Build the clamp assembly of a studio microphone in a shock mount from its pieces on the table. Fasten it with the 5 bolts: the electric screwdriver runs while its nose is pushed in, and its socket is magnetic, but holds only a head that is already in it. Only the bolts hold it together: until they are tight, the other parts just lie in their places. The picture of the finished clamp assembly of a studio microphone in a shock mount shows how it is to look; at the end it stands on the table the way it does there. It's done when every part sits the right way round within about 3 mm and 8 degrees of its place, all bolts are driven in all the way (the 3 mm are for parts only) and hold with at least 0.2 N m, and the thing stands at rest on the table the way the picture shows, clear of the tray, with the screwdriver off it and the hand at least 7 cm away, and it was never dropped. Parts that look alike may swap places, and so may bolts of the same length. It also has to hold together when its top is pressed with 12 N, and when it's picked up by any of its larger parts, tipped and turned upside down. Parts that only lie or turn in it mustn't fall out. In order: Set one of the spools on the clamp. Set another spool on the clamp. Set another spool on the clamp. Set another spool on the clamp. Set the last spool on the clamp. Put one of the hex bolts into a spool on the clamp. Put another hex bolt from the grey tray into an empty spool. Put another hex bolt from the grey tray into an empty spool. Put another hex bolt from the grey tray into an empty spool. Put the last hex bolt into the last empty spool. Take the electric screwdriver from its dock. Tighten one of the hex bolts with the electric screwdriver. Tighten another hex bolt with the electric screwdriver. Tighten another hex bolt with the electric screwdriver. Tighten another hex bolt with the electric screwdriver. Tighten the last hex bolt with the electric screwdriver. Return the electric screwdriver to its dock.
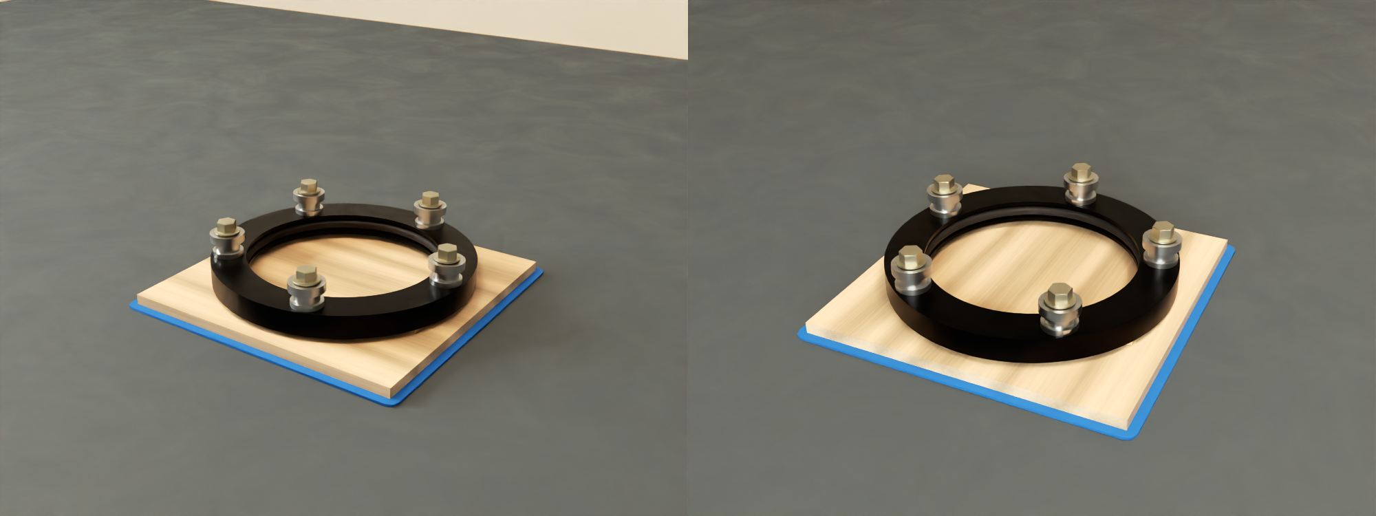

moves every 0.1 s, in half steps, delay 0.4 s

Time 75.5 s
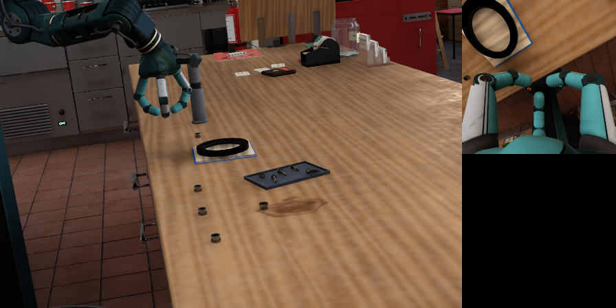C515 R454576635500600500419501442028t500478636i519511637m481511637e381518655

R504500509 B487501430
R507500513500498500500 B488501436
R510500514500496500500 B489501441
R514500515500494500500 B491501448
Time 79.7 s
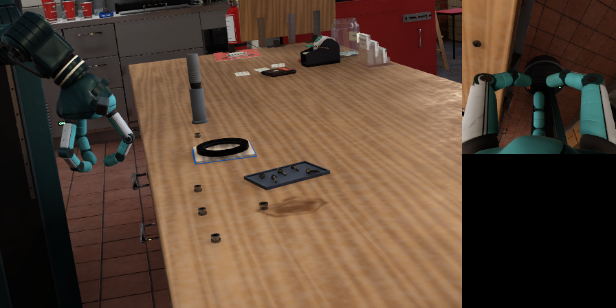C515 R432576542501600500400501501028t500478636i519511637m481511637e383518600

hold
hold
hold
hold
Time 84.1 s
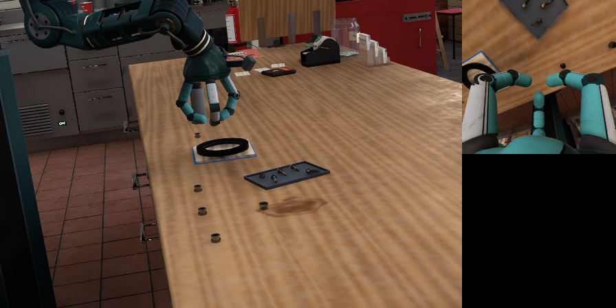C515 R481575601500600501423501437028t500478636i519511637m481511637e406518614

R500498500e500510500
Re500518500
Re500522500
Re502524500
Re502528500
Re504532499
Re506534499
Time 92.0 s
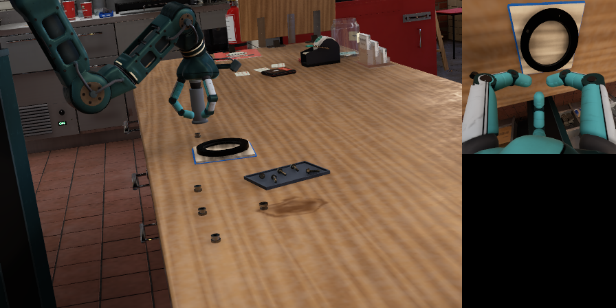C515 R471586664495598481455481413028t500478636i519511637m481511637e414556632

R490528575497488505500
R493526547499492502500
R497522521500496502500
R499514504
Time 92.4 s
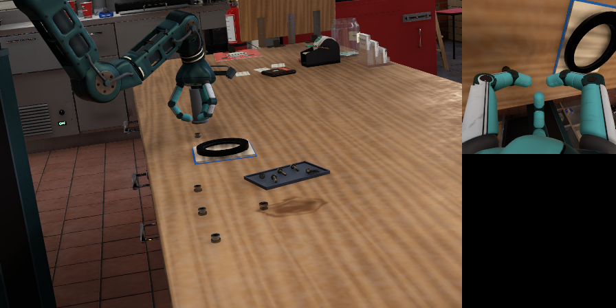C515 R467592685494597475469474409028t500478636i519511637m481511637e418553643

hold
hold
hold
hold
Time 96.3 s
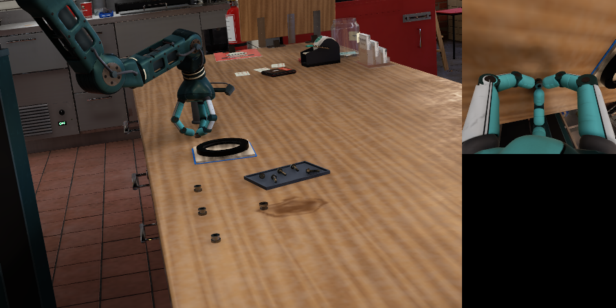C515 R466604697493596473476473407014t500484636i513507637m487507637e419550649

Ri497498499
Ri498499499m502499499
hold
R500502498506500499500
R499498496525500494500
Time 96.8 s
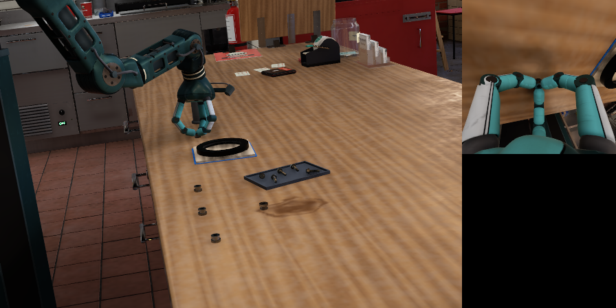C515 R466604696493596473476472407011t500485637i511506636m489506636e419550649

R498494492545500489500
R498494490552500485500i498499499m502499499
R495498489552500485500
R496500491554500485500
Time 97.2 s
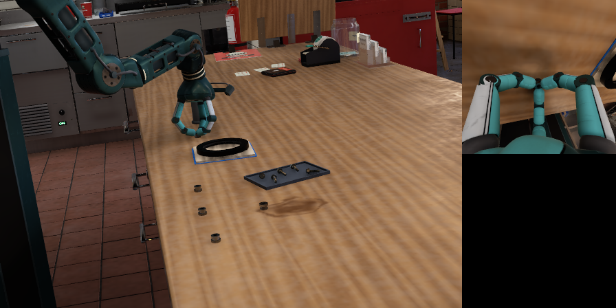C515 R466604696493597475475474407011t500485636i511506636m489506636e419551648

R498500492554500485500
R498502492552500487500
R498504490547500489500
R499506488527500491500
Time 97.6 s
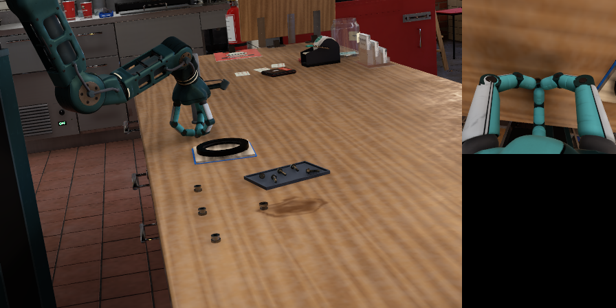C515 R465604695503599510475511404009t500485636i510506636m490506636e407558633

R498508490
R496510491
R497510488t500501500
R495510487t500501500i501500500m500500499
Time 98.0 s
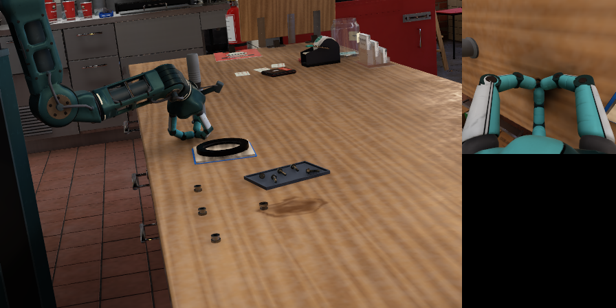C515 R465604695512588547478548415009t500485636i510506636m490506636e395560623

R495510487499500502500m499501500
R496508491t500498501i502501501m498501501
R497506495t500497501i503502500m497502501
R497502495t500497500i503502500m497502500
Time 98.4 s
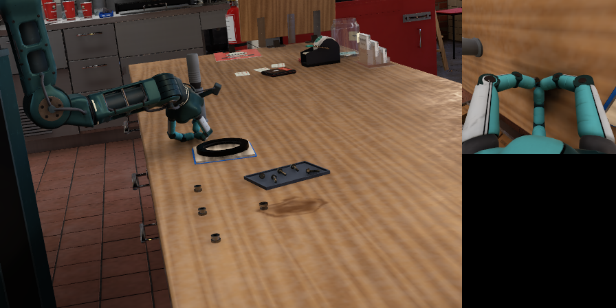C515 R465604693514585551479552417009t500484635i509505635m490506636e393561621

R499498494496500501500t500494501i509505501m491505501
R500496498490500502500i509505501m490506501
R501492504481500505500t500498501i507504501m491505501
R502488510466500511500i502501500m497502500
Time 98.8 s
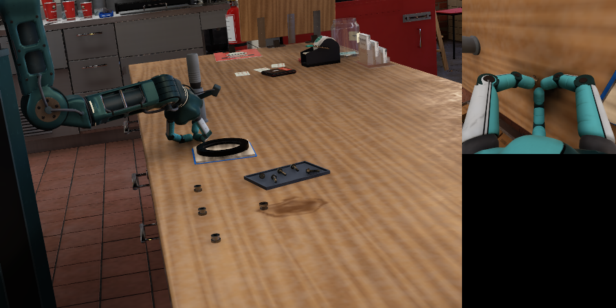C515 R464604691514585551479552418011t500483635i511506636m490506635e392561621

R503486512454500513500m501500500
R505486513450500514500
R503490512454500513500
R502492508465500509500
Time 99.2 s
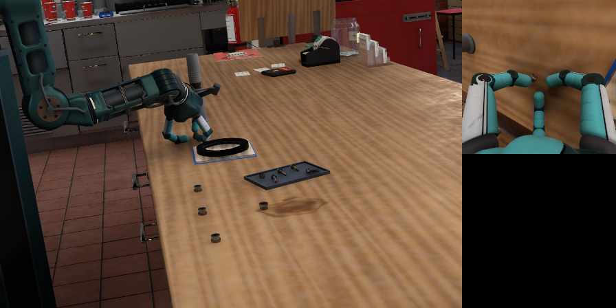C515 R464604690512588546478547415027t500477636i519511636m481511636e394561622

R501494504479500505500
R500496502490500502500
hold
hold
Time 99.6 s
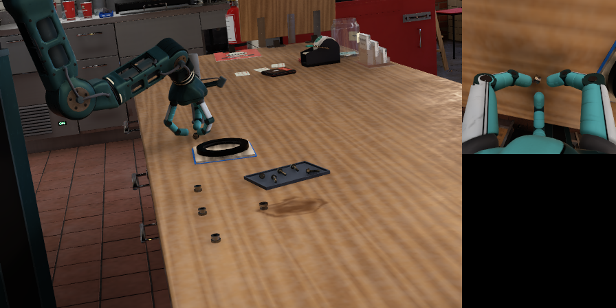C515 R464601692502599510475510404028t500478636i520511636m480511636e406558631

hold
hold
hold
hold
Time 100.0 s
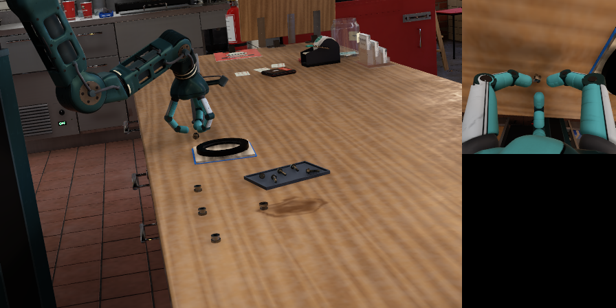C515 R465600692500600500475500403028t500478636i520511636m481511636e410557635

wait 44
R500504500
R500512498
R500518498
R500520498
R500516498
R499508494
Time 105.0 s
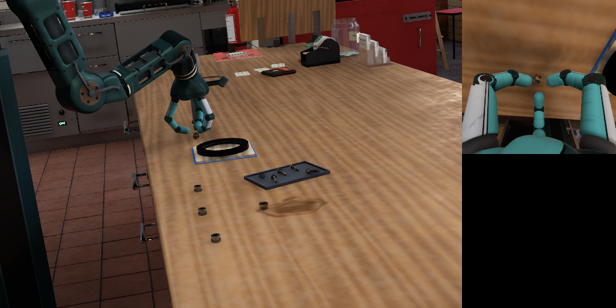C515 R465601692500600500475500403028t500478636i520511636m481511636e409557635

R498500490
R497494488
R497490488
R497492486
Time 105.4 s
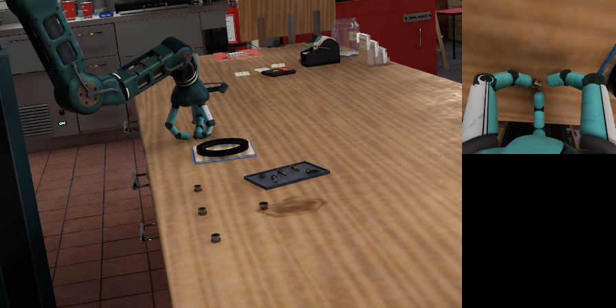C515 R464605692500600500475500403028t500478636i520511636m481511636e409557634

R496494484
R496496483
R499496488
R500494500
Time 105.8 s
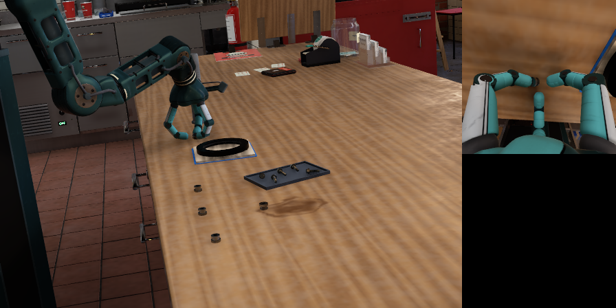C515 R464603689500600500475500403028t500478636i520511636m481511636e408558633

R503494514
R508494523
R507496521
hold
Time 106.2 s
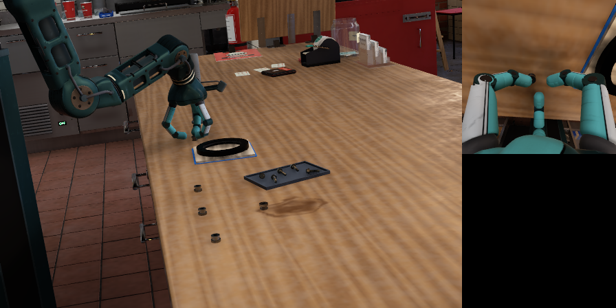C515 R463602686500600500475500403028t500478636i520511636m481511636e406558631

hold
R500500500
hold
hold
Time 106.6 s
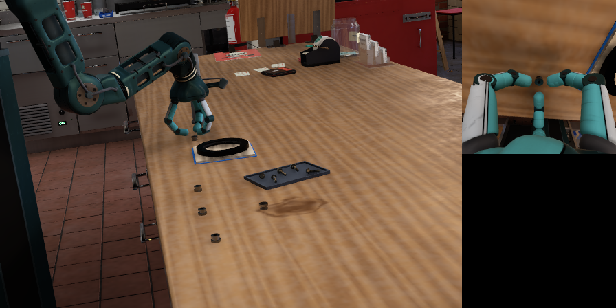C515 R464601690500600500475500403028t500478636i520511636m481511636e408558634

hold
hold
hold
hold
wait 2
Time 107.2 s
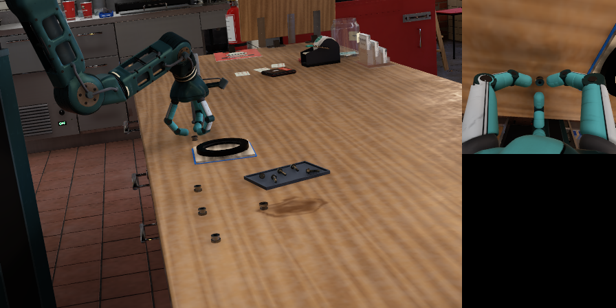C515 R464601690500600500475500403028t500478636i520511636m481511636e409558634

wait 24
R500504500
R498508500
R498514499
R500516498
R501516498
R500512498
R500506500
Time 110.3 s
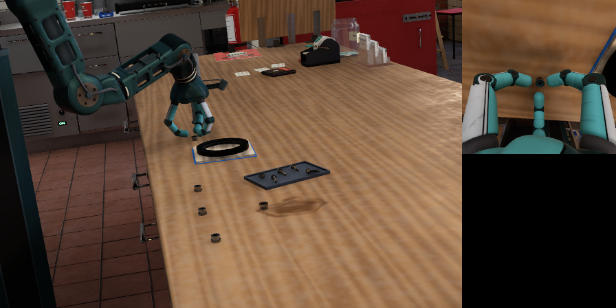C515 R464603690500600500475500403028t500478636i520511636m481511636e408558634

R500502500
hold
Rt500502500i498499500m501499500
Rt500505500i496498500m504498500
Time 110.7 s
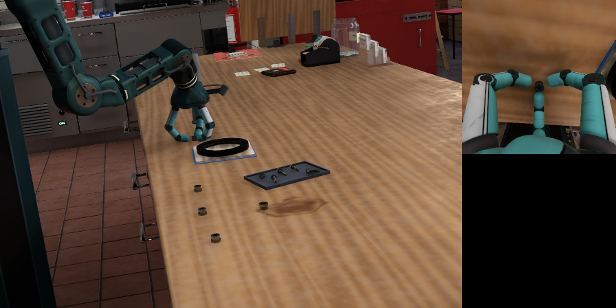C515 R464606690500600500475500403028t500478636i520511636m481511636e408558633

Ri496498500
Rt500504500i496498500m504498500
Rt500503500i496498500m504498500
Rt500503500i496498500m504498500
Rt500504500i496498500m504498500
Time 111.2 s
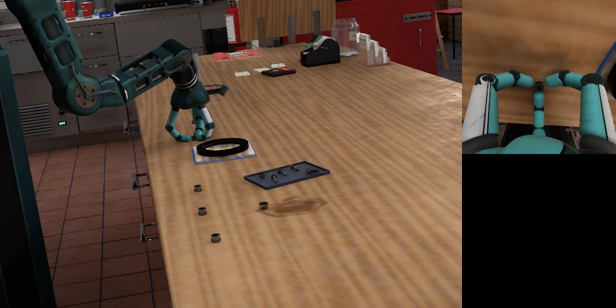C515 R464606690500600500475500403024t500480636i518510636m482510636e408558633

Rt500499500i499500500m501500500
Rt500501499i497498498m503498498
Rt500501498
Rm502499498
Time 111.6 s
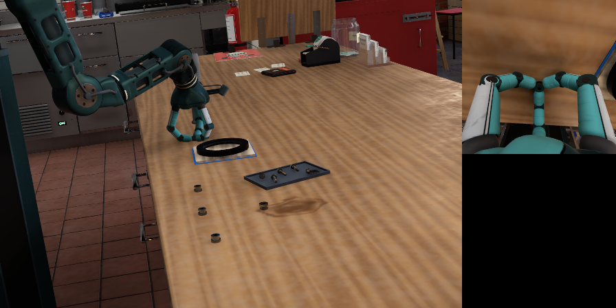C515 R464606690500600500475500403014t500485636i513508636m487508636e408558633

Ri498499498
hold
hold
hold
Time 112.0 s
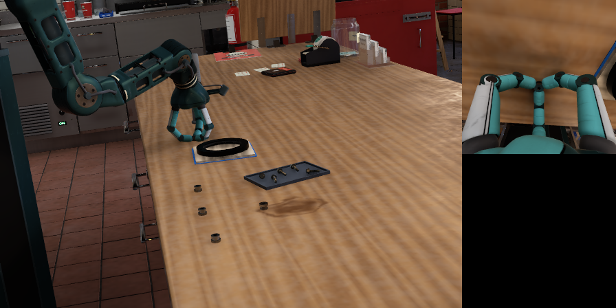C515 R464606690500600500475500403013t500485636i513507636m487507636e408558633

hold
hold
hold
hold
hold
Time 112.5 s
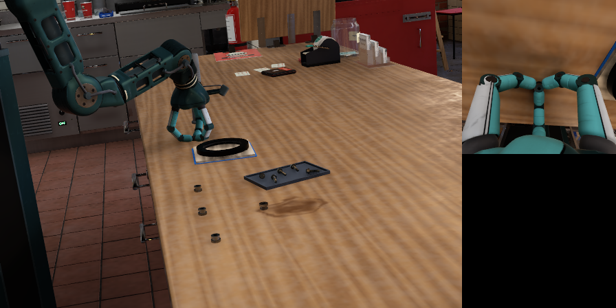C515 R464606690500600500475500403013t500485636i513507636m487507636e408558633

Rt500501500
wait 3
Rt500501499
hold
hold
Rm502498499
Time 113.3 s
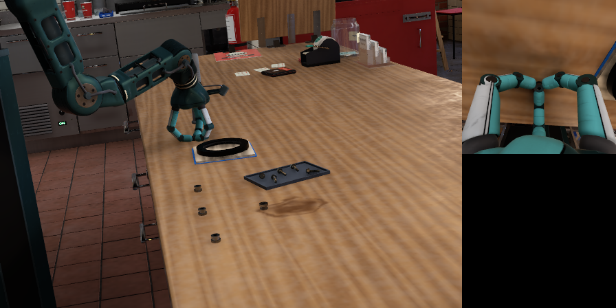C515 R464606690500600500475500403013t500485636i513507636m487507636e408558633

Rm502498499
Rm502498499
hold
hold
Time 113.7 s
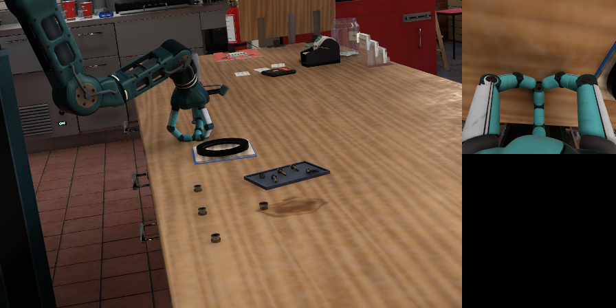C515 R464606690500600500475500403013t500485636i513507636m487507636e408558633

R500498500
R500488500
R500474498
R502454491i499498499
R507444480i499498499
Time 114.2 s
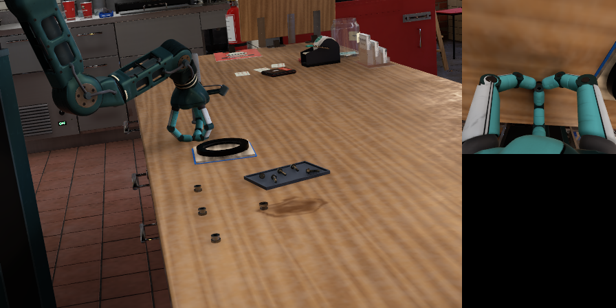C515 R464606690500600500475500403013t500485636i513507636m487507636e408558633

R517456453i499498499
R525476426i499498499
R528490413i499498499
R528500413i499498499
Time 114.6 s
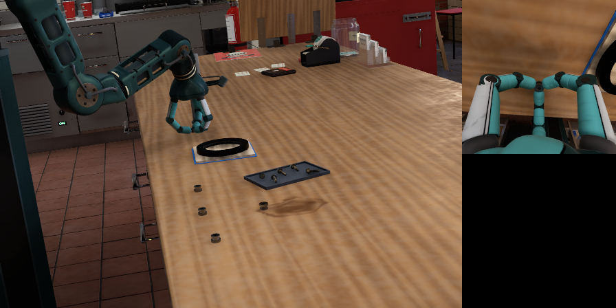C515 R465598689500600500475500403013t500485636i513507636m487507636e408558633

R526510428i499498499
R520520448i499498499
R510524473i499498499
R502522493i499498499
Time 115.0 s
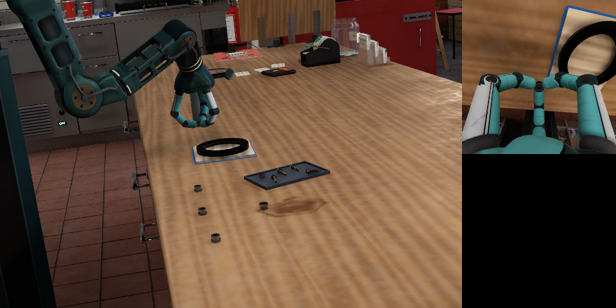C515 R470594672500600501475501403013t500485636i513507636m487507636e409558630

Ri499498499
R500504500i499498499
Ri499498499
Ri499498499m501498498
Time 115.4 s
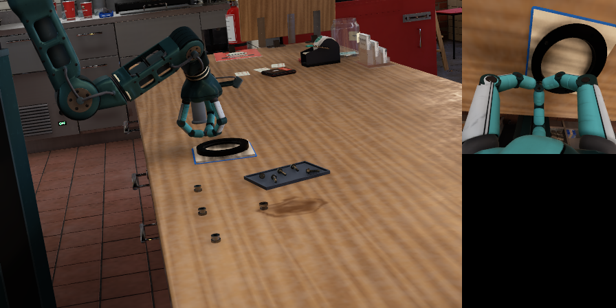C515 R474598663500600500475500403013t500485636i513507636m487507636e409558626

Ri499498499m501498498
Ri499498499m501498498
Ri499498499m501498499
Ri499498499m501498499
Ri499498499m501498499
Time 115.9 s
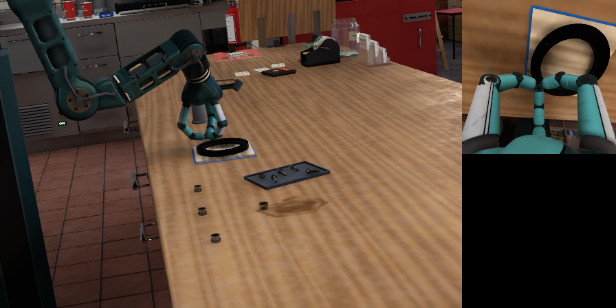C515 R474599663500600500475500403013t500485636i513507636m487507636e409558626

Ri499498499m501498499
Ri499498499m501498500
Ri499498499m501498500
Ri499498499m501498499
Ri499498499m501498499
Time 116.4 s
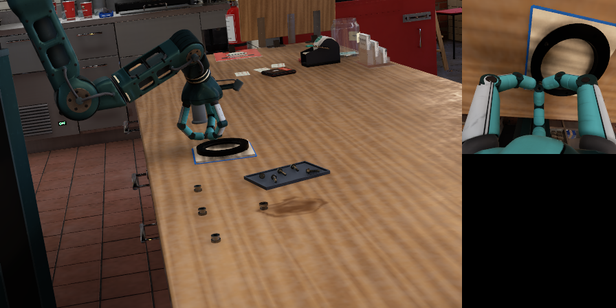C515 R474599663500600500475500403013t500485636i513507636m487507635e409558626

Ri499498499m501498499
Ri499498499m501498499
Ri499498499m501498499
Ri499498499m501498499
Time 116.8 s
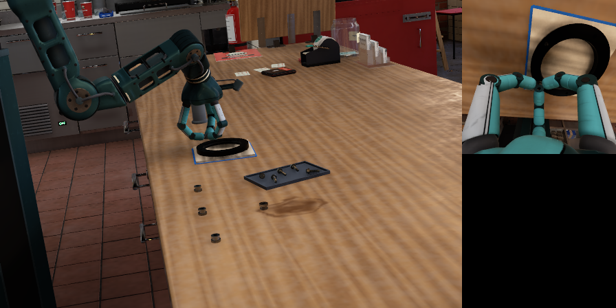C515 R474599663500600500475500403013t500485636i513507636m487507636e409558626

Ri499498499m501498499
Ri499498499m501498499
Ri499498499m501498499
Ri499498499m501498499
Rt500502499i499498499m501498499
Ri499498499m501498499
Ri499498499m501498499
Ri499498499m501498499
Ri499498499m501498499
Ri499498499m501498499
Ri499498499m501498499
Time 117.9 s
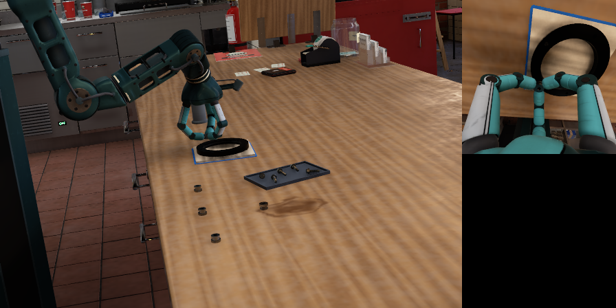C515 R474599663500600500475500403013t500485636i513507636m487507636e409558626

Ri499498499m501498499
Ri499498499m501498499
Ri499498499m501498499
Ri499498499m501498499
Rt500501499i499498499m501498499
Ri499498499m501498499
Ri499498499m501498499
Ri499498499m501498499
Ri499498499m501498499
Ri499498499m501498499
Ri499498499m501498499
R500502500i499498499m501498499
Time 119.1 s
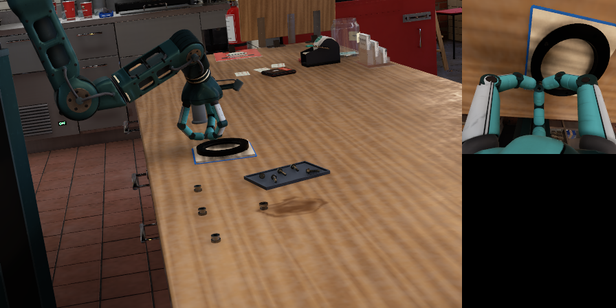C515 R474599663500600500475500403013t500485635i513507636m487507636e409558626

R500506500501500496500i499498499m501498499
R500510500502500493500i499498499m501498499
R500510500i499498499m501498499
R502506500t500501500i499499500m501499500
R502504500t500501500i500499500m500499500
Rt500499500i501500500m499500500
Rt500498500i501501500m499501500
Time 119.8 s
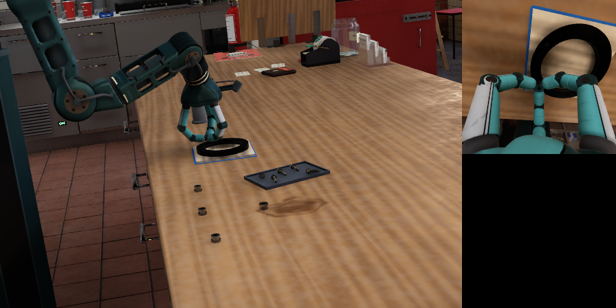C515 R474600663503600501475501403013t500485635i513507636m487507636e407559625

Rt500497500i502501500m498501500
Rt500497500i503502500m497502500
Rt500496500i504502500m495503500
Rt500496500m494503501
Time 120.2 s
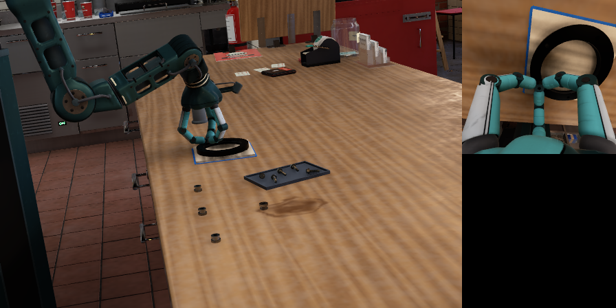C515 R474601663503600501475502403014t500485636i513508636m487508636e407559625

Ri502501500m497502501
hold
hold
hold
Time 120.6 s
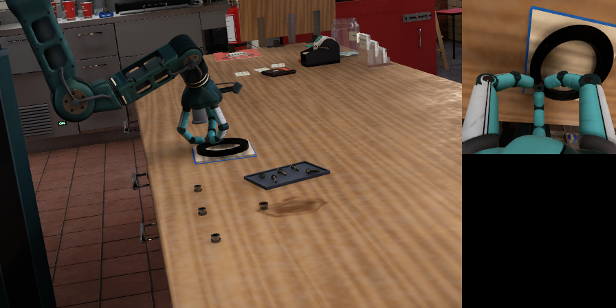C515 R474601663503600501475502403021t500481636i516510636m484509636e407559625

hold
Rt500500501
hold
Ri501500500m499501501
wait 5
Rm499501502
hold
hold
hold
Rm498501501
hold
hold
hold
hold
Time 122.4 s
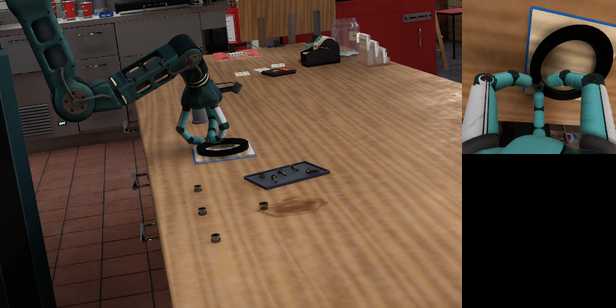C515 R474601663503600501475502403027t500478637i519511636m482511637e407559625

hold
hold
hold
hold
hold
Rm498501501
hold
Rm497501502
hold
hold
hold
hold
hold
hold
hold
hold
hold
hold
hold
hold
hold
hold
hold
Rm497502502
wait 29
R498500500
R498492500
R500480498
R502472473504506501500m501500500
R498468443507514502500m502499499
R496474417509520502500
R497484402509522504500m502499499
R496490398510524506500
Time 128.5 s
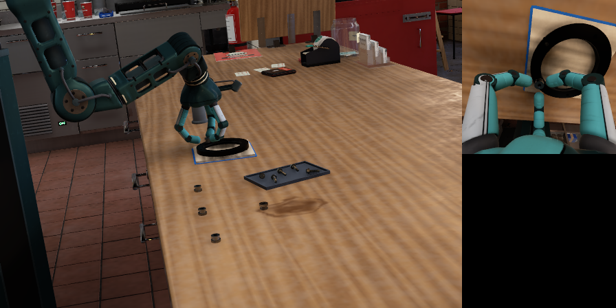C515 R474599663503600501475502403029t500478637i519511636m479512638e407559625

R495492396510524506500
R495496396510524506500
R495498394510524506500
R495502394508524508500
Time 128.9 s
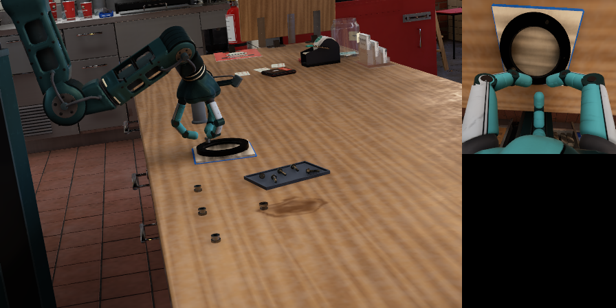C515 R473594649502600506464507407028t500478637i519511636m480511637e404560621

R497508394508524508500
R497512396508524508500
R498514398508524508500
R497514404508522508500
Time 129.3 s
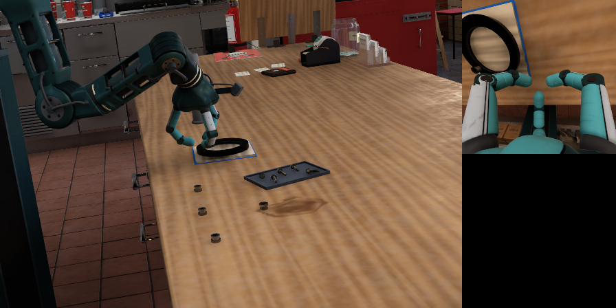C515 R472592623500599516445513417027t500478637i519511636m481511637e403560616

R497512412506520509500
R497514439503514505500
R499518471500506502500
R500514490
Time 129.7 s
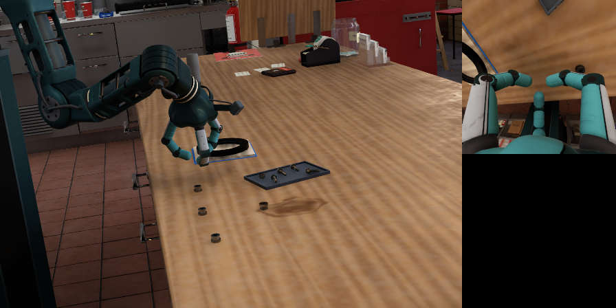C515 R471594603497597523432515428027t500478637i519511636m481511637e407558609

hold
hold
hold
hold
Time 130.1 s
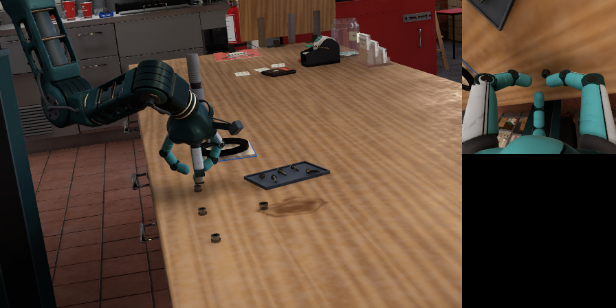C515 R471598587496596529422515439027t500478637i519511636m481511637e410556603

hold
hold
hold
hold
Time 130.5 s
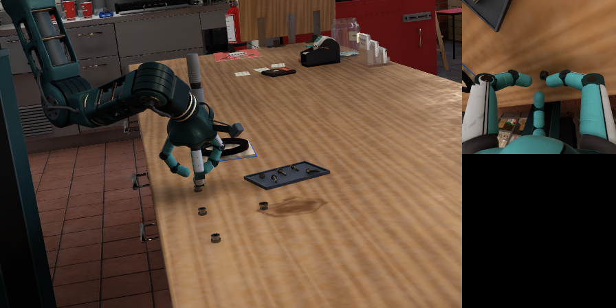C515 R471598587496596528423515439027t500478637i519511636m481511637e410556603

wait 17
R500506500
R500512500
R500518500
R500522498
R500520498
R500516500t500501499i499500500m502499499
